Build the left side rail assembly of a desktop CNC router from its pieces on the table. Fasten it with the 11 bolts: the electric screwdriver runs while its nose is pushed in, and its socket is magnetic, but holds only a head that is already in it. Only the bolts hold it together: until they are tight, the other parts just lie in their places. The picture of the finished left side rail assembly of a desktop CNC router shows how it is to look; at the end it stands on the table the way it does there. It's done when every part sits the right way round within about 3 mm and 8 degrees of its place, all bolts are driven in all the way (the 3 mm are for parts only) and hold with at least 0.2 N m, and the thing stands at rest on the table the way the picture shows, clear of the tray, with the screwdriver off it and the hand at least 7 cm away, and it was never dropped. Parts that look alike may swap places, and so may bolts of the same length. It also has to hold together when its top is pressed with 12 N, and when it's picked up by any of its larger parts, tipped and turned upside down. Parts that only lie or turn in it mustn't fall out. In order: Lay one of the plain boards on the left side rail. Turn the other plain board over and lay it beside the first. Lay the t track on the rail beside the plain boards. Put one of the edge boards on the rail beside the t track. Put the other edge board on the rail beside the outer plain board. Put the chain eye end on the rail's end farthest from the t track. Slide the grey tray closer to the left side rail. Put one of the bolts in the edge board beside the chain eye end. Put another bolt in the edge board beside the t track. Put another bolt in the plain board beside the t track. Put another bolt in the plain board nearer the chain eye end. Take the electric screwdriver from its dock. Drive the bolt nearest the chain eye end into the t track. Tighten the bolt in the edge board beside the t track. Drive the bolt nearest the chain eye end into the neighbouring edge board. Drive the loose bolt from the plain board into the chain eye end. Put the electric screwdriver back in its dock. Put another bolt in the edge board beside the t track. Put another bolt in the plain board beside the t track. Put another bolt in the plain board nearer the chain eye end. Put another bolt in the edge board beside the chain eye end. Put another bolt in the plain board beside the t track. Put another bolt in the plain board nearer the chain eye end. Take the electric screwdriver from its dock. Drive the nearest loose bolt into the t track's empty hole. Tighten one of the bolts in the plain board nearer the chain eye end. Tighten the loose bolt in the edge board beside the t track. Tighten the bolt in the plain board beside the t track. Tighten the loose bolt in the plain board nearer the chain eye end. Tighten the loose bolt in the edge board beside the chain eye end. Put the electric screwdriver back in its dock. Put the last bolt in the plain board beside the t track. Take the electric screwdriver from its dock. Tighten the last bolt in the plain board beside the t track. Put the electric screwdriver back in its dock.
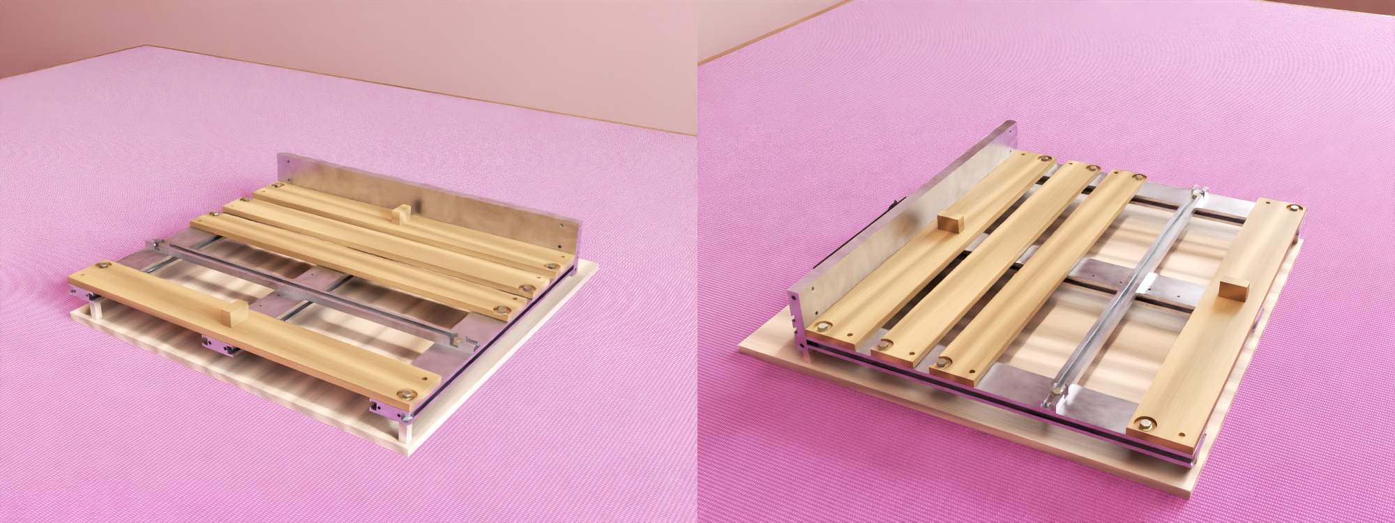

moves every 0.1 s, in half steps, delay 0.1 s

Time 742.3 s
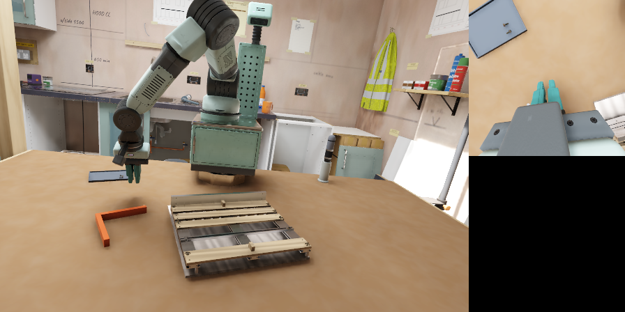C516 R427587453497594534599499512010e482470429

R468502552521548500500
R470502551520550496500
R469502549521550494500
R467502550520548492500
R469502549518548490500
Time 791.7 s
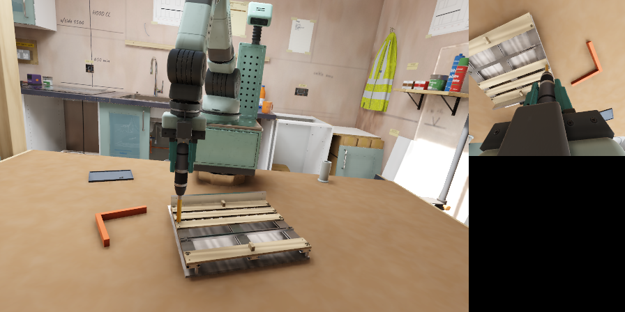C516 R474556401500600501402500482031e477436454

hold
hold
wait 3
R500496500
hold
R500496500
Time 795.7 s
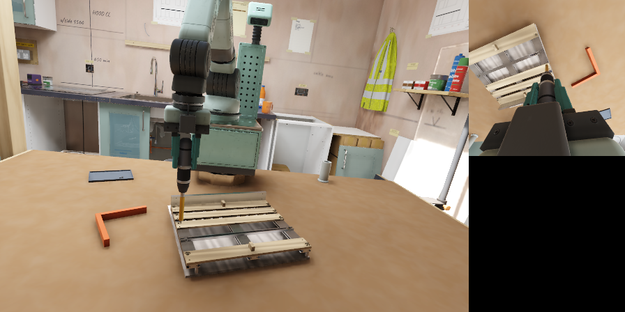C516 R477551394500600501402500482031e480437453

R517500461
R511508476
R507508488
hold
hold
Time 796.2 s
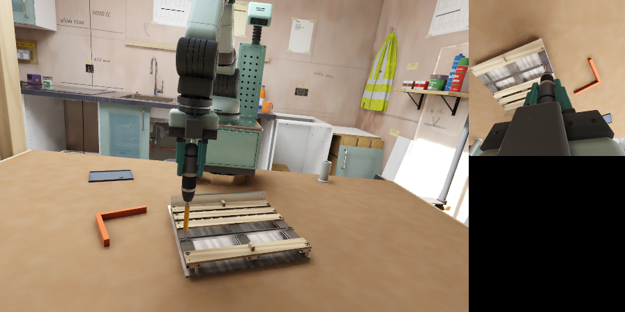C516 R481552385499600500402499482031e482441448

hold
hold
hold
hold
hold
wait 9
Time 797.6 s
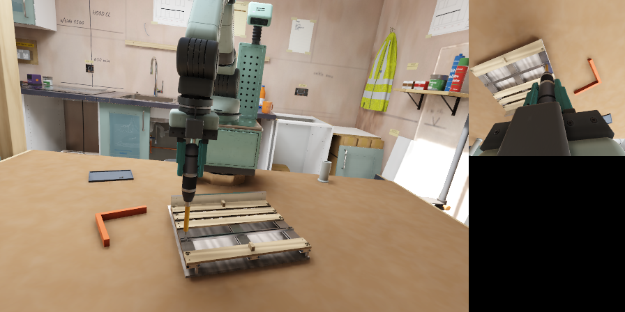C516 R481552385499600500402499482031e482441448

hold
hold
hold
hold
hold
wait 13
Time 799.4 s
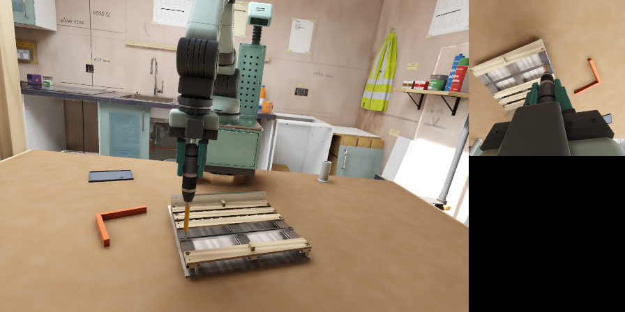C516 R481552385499600500402499482031e482441448

hold
hold
hold
hold
hold
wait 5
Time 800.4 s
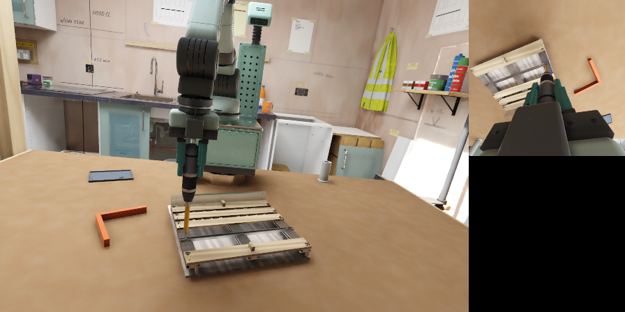C516 R481552385499600500402499482031e482441448

hold
hold
hold
hold
hold
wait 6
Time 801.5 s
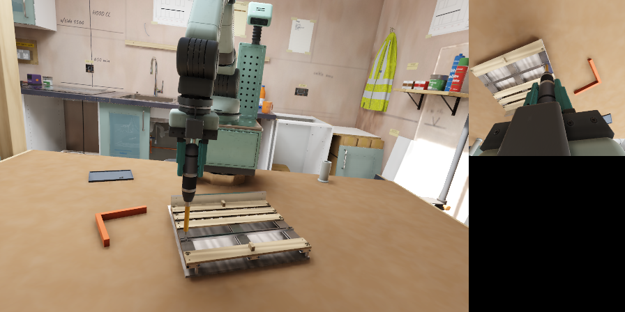C516 R481552385499600500402499482031e482441448

hold
hold
hold
hold
hold
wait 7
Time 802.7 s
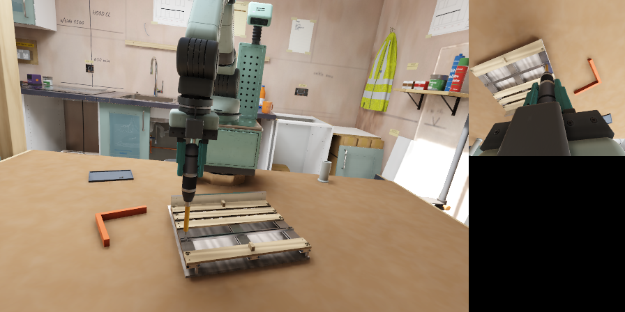C516 R481552385499600500402499482031e482441448

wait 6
R500504500
R502514499
R504516499
hold
hold
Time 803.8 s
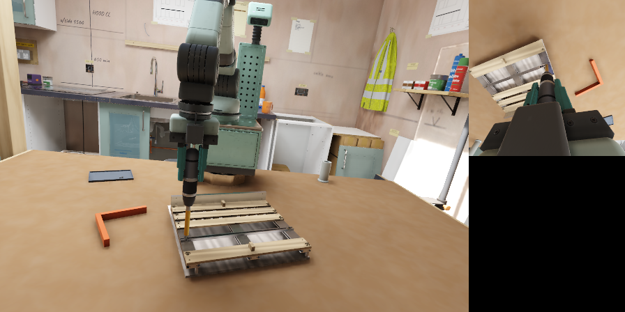C516 R482555385499600500402499482031e483442447

hold
hold
hold
R501498502
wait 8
R500500500
hold
R501500502
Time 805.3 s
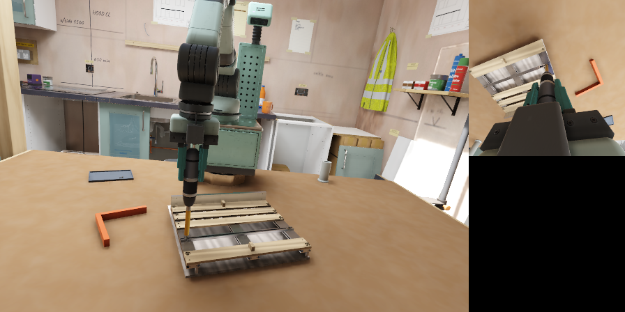C516 R482555385499600500402499482031e483442447

hold
R500500500
hold
hold
hold
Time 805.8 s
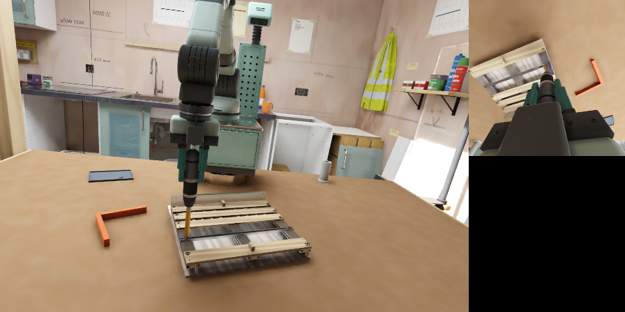C516 R482555385499600500402499482031e483442447

R500500500
hold
R500500500
hold
R500500500
hold
R500502500
hold
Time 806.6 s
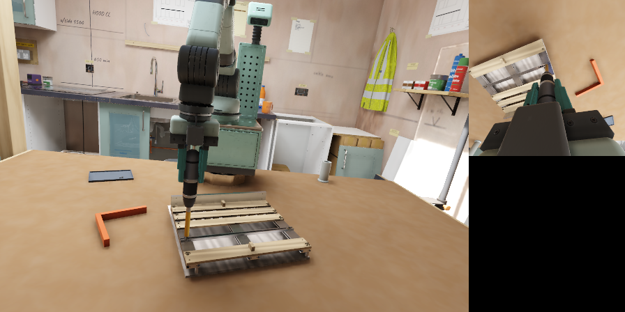C516 R482555385499600500402499482031e483443446

R500500500
hold
hold
hold
hold
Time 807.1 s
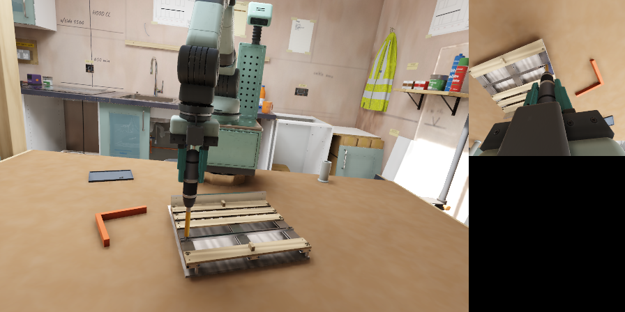C516 R482555385499600500402499482031e483443446

hold
hold
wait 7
R500496500
R500492500
R501492498
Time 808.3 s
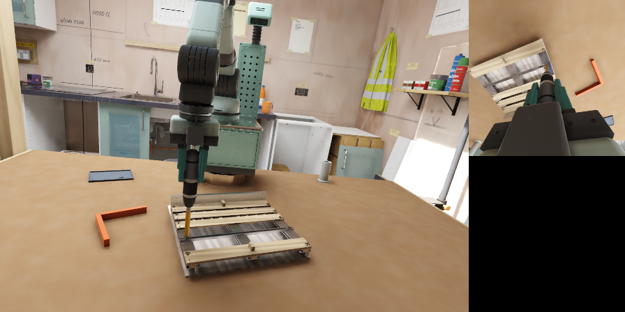C516 R482555385499600500402499482031e483443447

hold
R499498498
hold
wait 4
R500500500
hold
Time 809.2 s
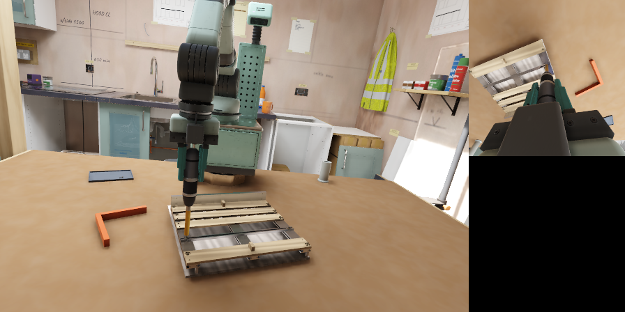C516 R482554385499600500402499482031e483442447

R500500500
hold
R500500500
hold
R500500500
hold
R500500500
hold
R500500500
hold
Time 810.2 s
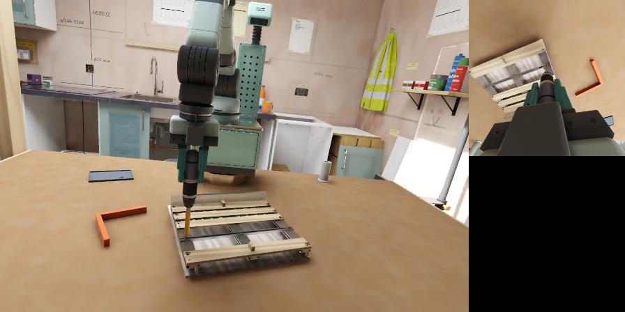C516 R482555385499600500402499482031e483443446

R500500500
hold
R500500500
hold
R500500500
hold
R500500500
hold
R500500500
hold
R500500500
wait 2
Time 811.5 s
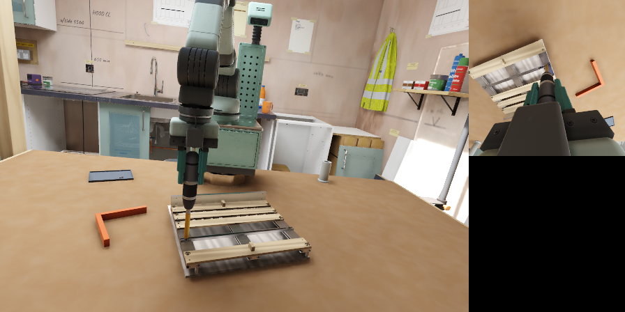C516 R482556385499600500402499482031e483443446

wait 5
R500500500
hold
R500500500
R500500500
hold
hold
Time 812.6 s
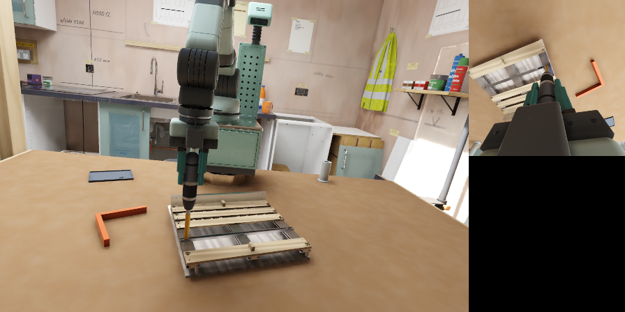C516 R482557385499600500402499482031e483443446

R500500500
hold
hold
hold
hold
hold
hold
R500500500
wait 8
Re508500500
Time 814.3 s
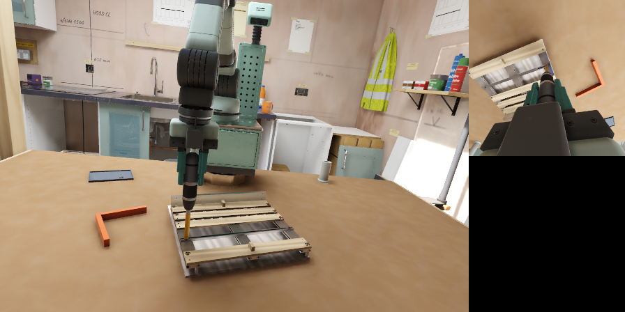C516 R482557385499600500402500482031e483444446

hold
R502502499
R501502502
hold
R501500502
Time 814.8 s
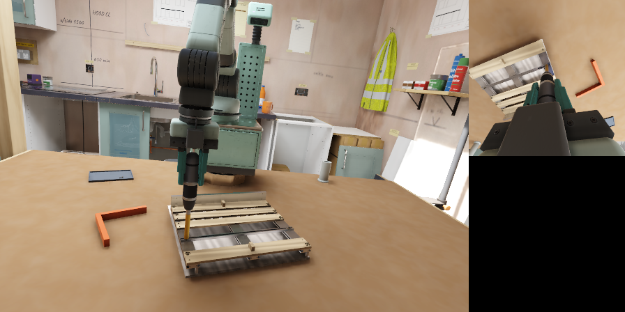C516 R482557385499600500402499482031e484443446

R499500502
hold
R498502501
hold
R498500499
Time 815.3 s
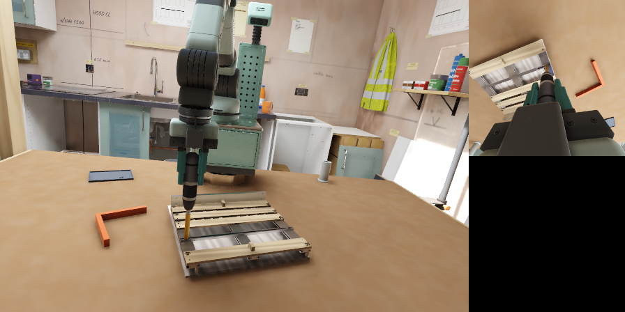C516 R482557385500600500402500482031e484443446

R498500499500500500500
hold
R499502498
R501500498
hold
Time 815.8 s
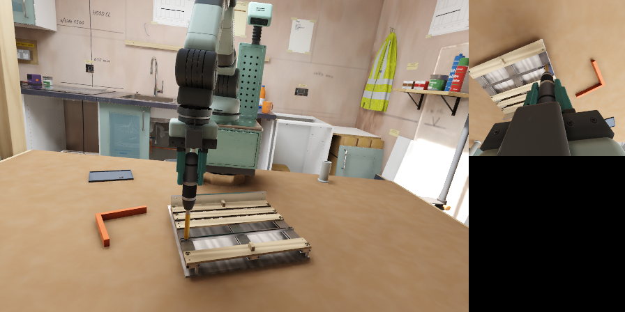C516 R482557385500600500402500482031e483443446

R502500499
hold
R502502501
hold
R500500500
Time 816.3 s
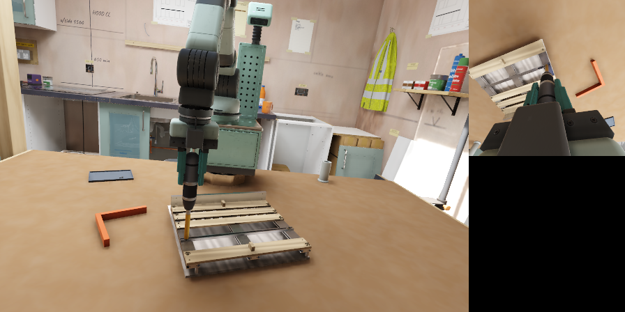C516 R482557385499600500402499482031e484443446

hold
hold
R500500500
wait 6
R500502500
R500506500
R498508501
hold
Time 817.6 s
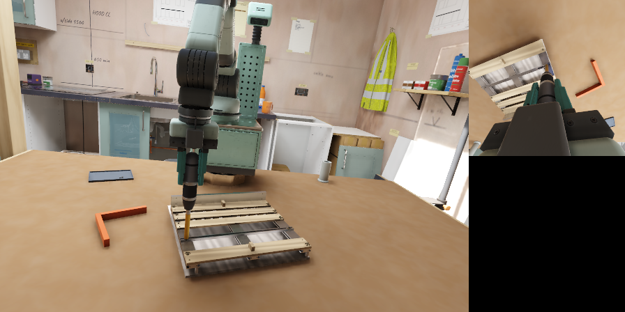C516 R482557385500600500402500482031e484443446

R500506500
R500508500
hold
hold
R498508501
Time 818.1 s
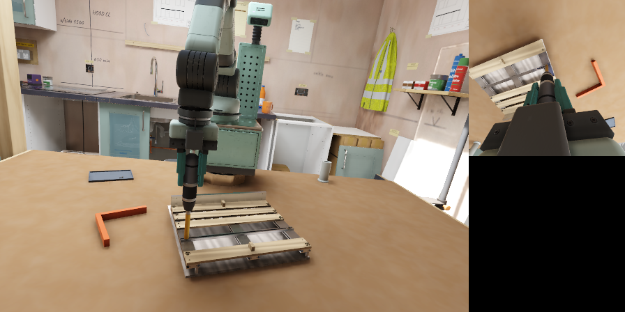C516 R482557385500600500402500482031e483444445

hold
R500508500
R501508502
hold
R498508501
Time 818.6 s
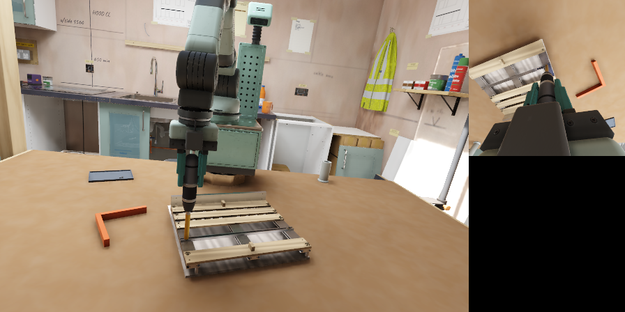C516 R482558385500600500402500482031e483444445

hold
R500510500
hold
hold
hold
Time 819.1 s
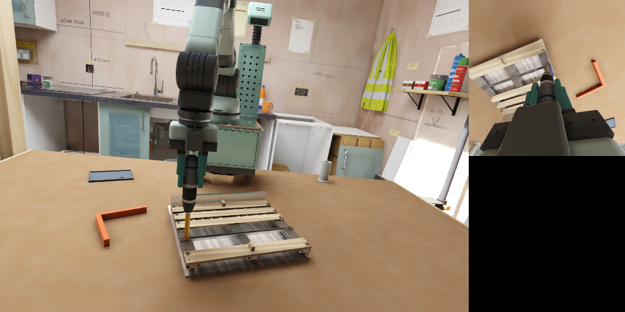C516 R482558385500600500402500482031e483444445

hold
hold
hold
R498510501
hold
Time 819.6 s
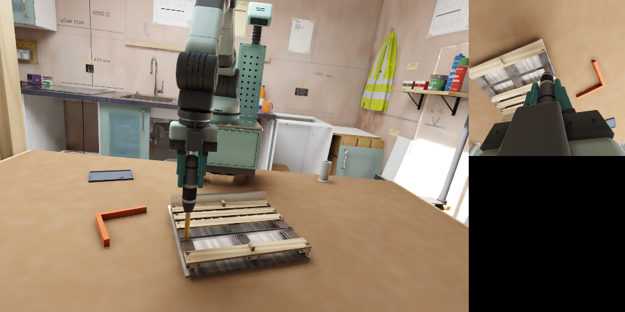C516 R482558385500600500402500482031e483444445

hold
hold
hold
hold
hold
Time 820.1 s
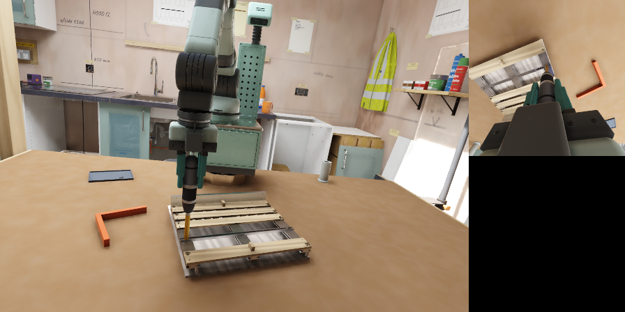C516 R482558385500600500402500482031e483444445

R500508500
hold
R500510500
hold
hold
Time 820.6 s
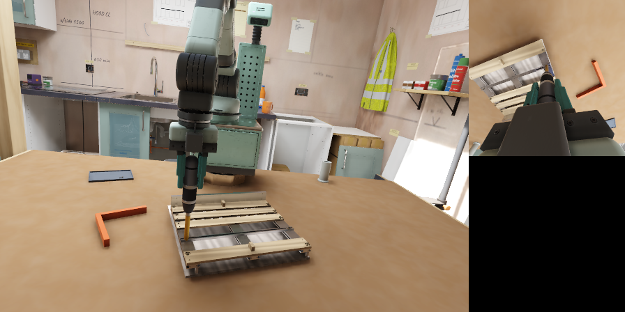C516 R482559385500600500402500482031e483444445

hold
hold
hold
hold
hold
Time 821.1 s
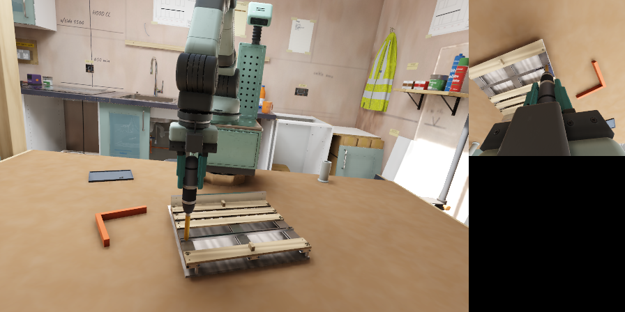C516 R482559385500600500402500482031e483444445

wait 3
R498506501
R498500501
R500496500
R500492500
R500490500
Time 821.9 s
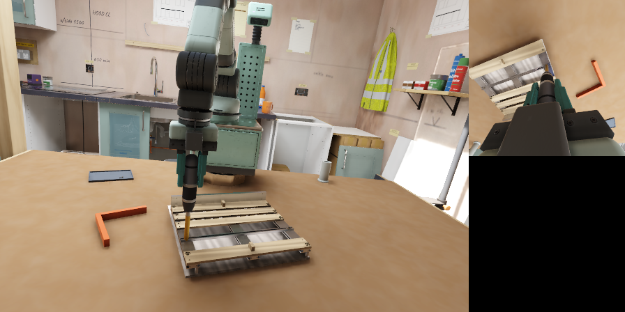C516 R482558385500600500402500482031e483444445

R498486501
R500486500
R500492500
R500494500
hold
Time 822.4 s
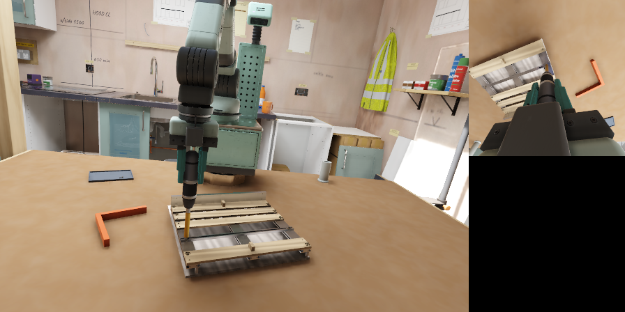C516 R482556385500600500402500482031e483443446

hold
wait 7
R498492507
R493486519
R482484537
R474486558
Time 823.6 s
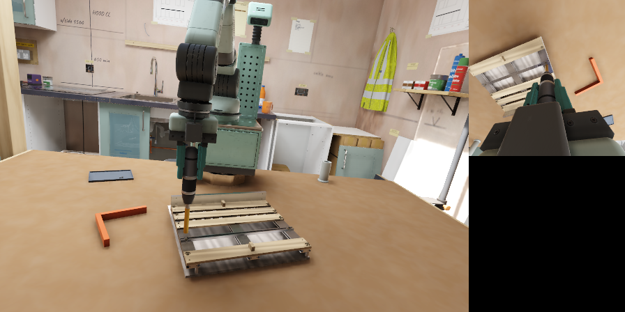C516 R481554388500600500402500482031e483441448

R469488570
R468490573
R471492568
R476494558
R482500543
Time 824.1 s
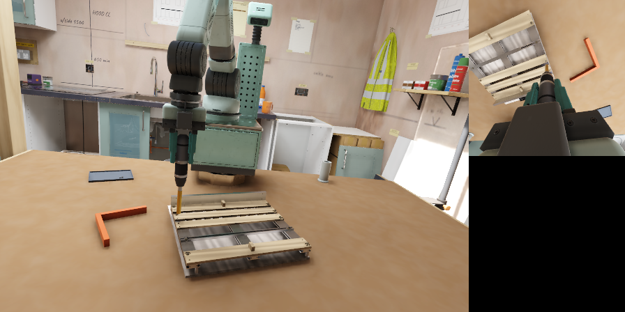C516 R473552406500600499402500482031e479432459

R487506527
R492506515
R496502507
hold
hold
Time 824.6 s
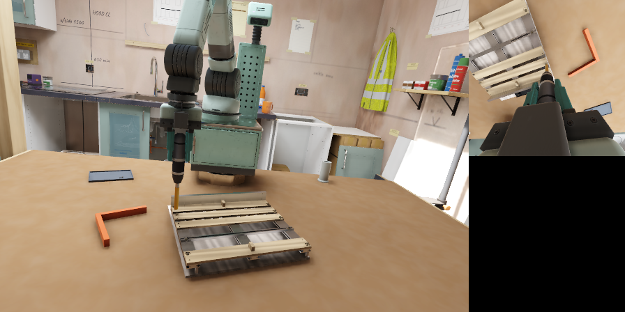C516 R470553411500600500402500482031e478430462

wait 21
R500500500
R502506499
R502508499
R502502499
hold
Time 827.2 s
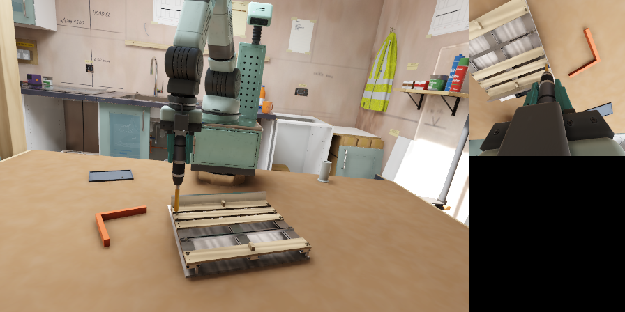C516 R470554411500600500402500482031e478431461

R500498500
R500500500
hold
R500500500
R500500500
R500500500
R500500500
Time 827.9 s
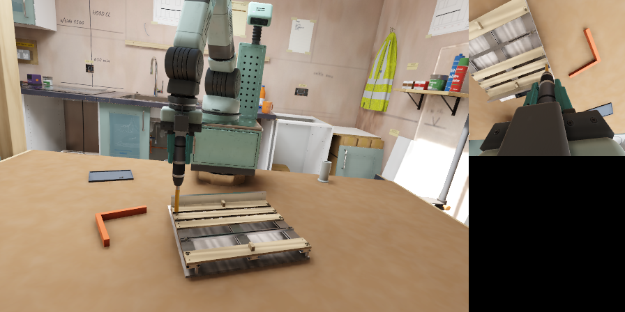C516 R470554411500600500402500482031e478431460

R500500500
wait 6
R502500501
hold
R504500499
R503500497
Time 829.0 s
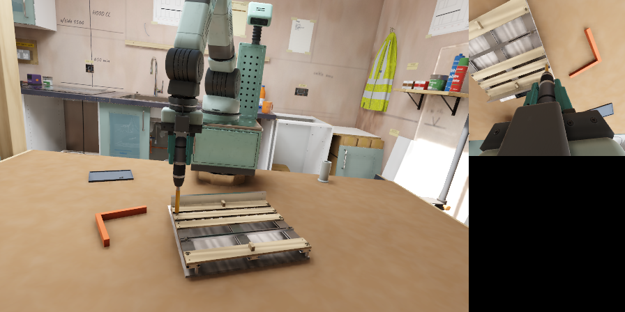C516 R471555411500600500402500482031e478431460

R501500498
R498500499
R497500497
R497500497
R496500499
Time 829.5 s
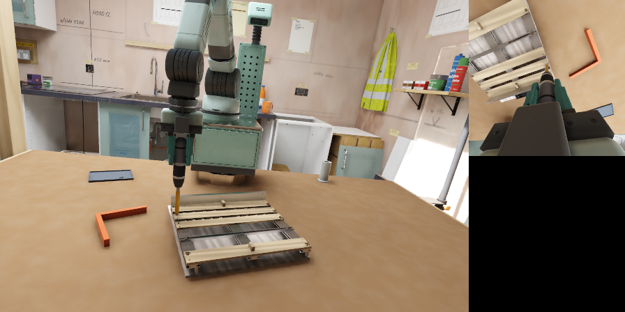C516 R471555411500600500402500482031e478432460

R494500502
R497500503
R497500505
R499500504
R499502504
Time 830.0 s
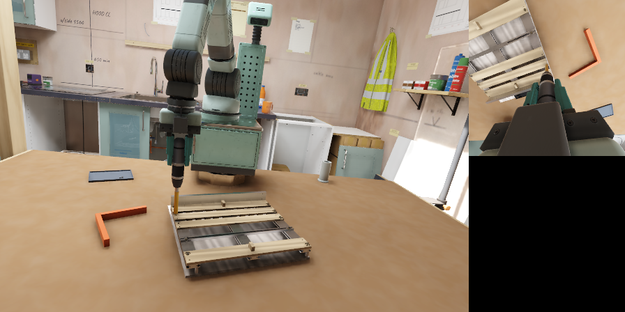C516 R470556411500600500402500482031e477432460

R501502504
R502500506
R504502505
R505502503
R504500501
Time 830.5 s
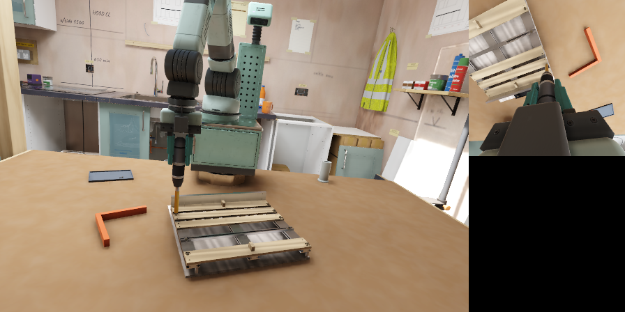C516 R470556412500600499402500482031e477431460

R504500499
hold
R503502497
R503500495
hold
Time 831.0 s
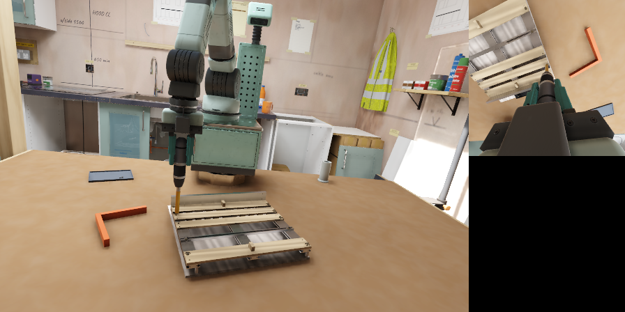C516 R471556412499600500402499482031e478431460

R499502498
R498502501
R496500501
R496500501
R496500501
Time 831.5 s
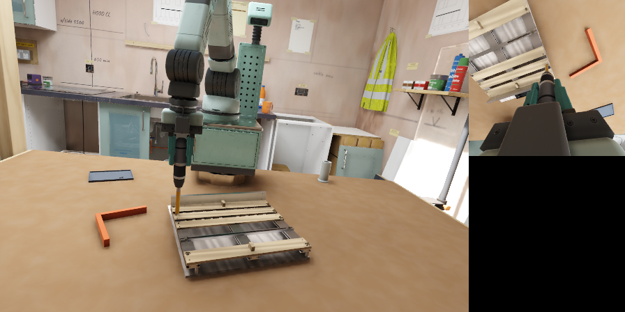C516 R471556411500600500402500482031e478431460

R496500499
hold
R500500500
R502502501
hold
